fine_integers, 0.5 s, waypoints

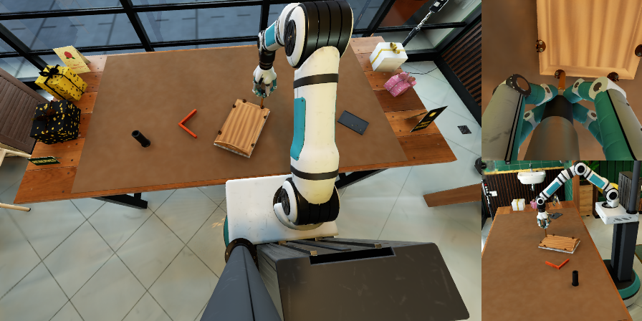R 651 3 134, -6 -3 -100, 98 16 -7, 20, tips 0 -21 143, 17 -6 141, 10 12 140, -10 13 141, -19 -7 143. Base. Camera 1 181 836, 38 -4 -93, -10 -100 0
65057,278,13427,-20139,-23736,990,1954,0,-2138,14344,1667,-640,14106,951,1206,14029,-1028,1299,14142,-1862,-669,14253,0,0,0

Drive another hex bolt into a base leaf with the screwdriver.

65088,292,12510,-20120,-23713,1018,469,-100,-238,13146,-628,-57,12507,-243,-495,12625,168,-505,12745,738,-270,12551,7,2,4
